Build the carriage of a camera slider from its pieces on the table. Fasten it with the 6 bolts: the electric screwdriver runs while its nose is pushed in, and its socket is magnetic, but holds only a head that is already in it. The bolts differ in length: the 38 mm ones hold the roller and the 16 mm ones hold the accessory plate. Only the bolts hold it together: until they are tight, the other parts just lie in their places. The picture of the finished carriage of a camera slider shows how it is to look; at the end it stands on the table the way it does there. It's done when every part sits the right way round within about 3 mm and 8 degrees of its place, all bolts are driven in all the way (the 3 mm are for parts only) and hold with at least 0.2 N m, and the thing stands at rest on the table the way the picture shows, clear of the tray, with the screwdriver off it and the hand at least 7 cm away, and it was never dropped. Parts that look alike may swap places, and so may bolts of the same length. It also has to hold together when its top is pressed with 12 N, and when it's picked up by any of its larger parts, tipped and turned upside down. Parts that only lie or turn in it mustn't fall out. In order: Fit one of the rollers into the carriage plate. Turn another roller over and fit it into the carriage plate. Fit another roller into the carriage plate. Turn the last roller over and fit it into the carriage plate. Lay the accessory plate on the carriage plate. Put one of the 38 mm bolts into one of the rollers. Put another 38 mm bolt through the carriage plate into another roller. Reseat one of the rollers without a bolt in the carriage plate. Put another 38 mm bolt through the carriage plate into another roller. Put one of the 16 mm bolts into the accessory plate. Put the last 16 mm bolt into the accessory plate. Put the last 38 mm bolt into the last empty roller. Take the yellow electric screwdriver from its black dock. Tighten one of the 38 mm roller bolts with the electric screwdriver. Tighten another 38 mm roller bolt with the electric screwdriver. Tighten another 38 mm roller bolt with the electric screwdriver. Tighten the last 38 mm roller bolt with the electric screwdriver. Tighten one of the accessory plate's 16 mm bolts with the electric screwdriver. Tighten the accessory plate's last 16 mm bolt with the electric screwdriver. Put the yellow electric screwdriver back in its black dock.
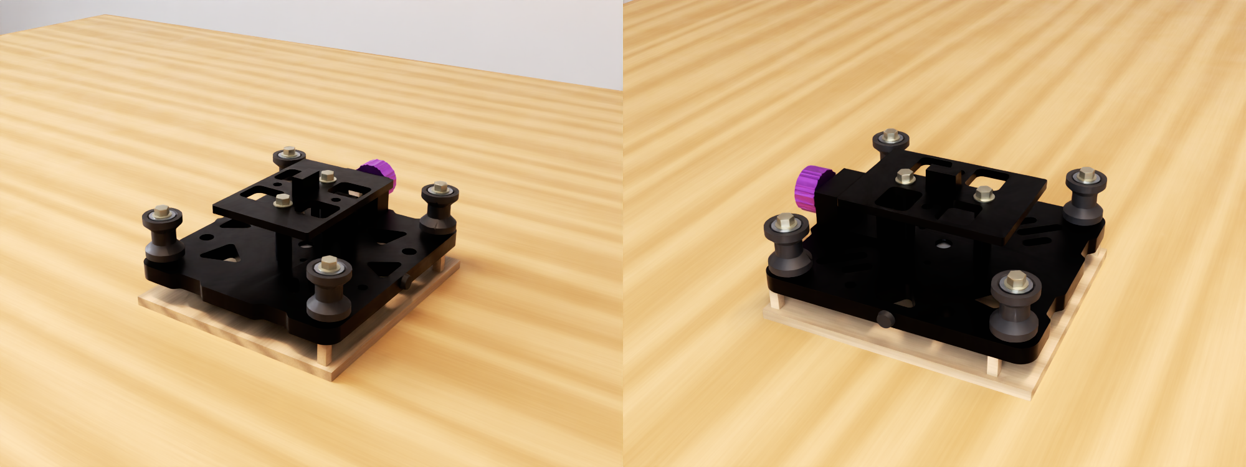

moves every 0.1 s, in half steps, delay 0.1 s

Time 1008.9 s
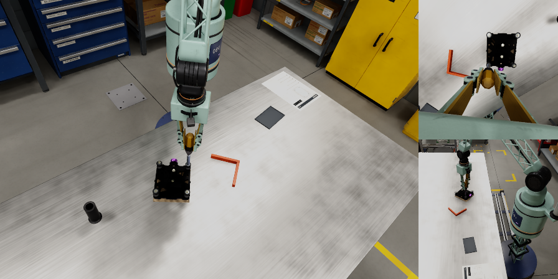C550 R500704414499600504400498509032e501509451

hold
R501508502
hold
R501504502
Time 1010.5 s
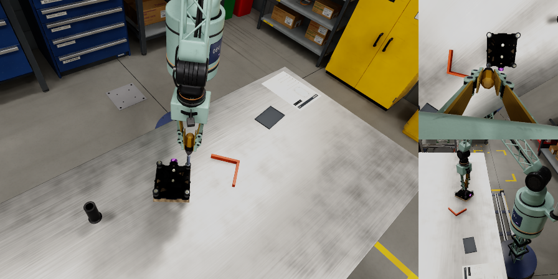C550 R500704414499600504400499509032e501509451

hold
hold
hold
hold
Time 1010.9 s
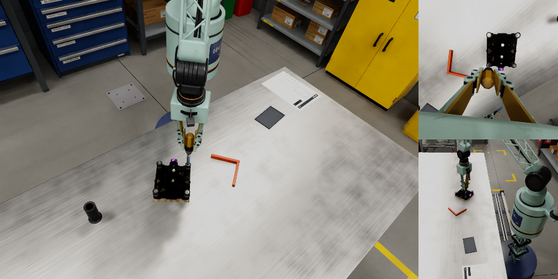C550 R500704414499600504400499509032e501509451

hold
hold
hold
hold
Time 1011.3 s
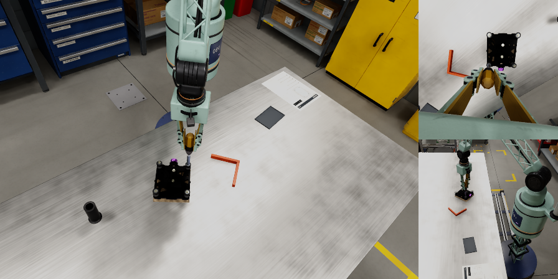C550 R500704414499600504400498509032e501509451

hold
hold
hold
hold
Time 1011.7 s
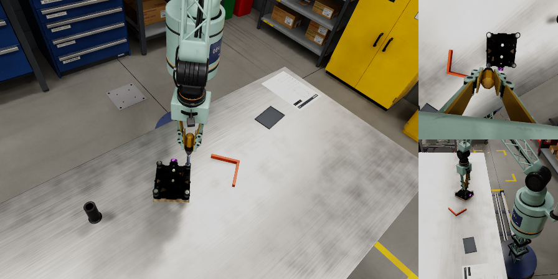C550 R500704414499600504400498509032e501509451

hold
hold
hold
hold
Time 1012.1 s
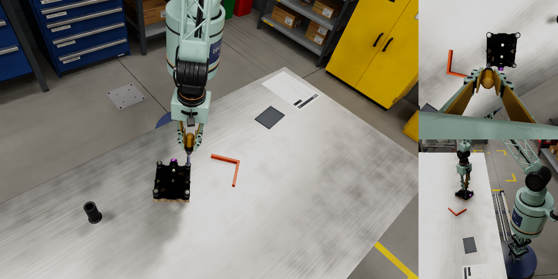C550 R500704414499600504400498509032e501509451

hold
hold
hold
hold
hold
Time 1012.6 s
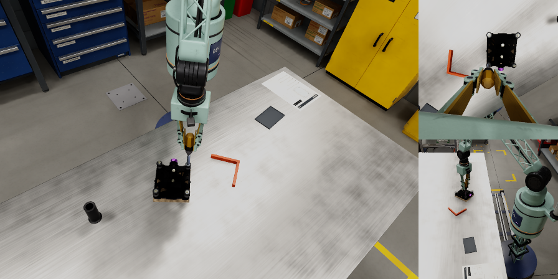C550 R500704414499600504400498509032e501509451

hold
hold
hold
hold
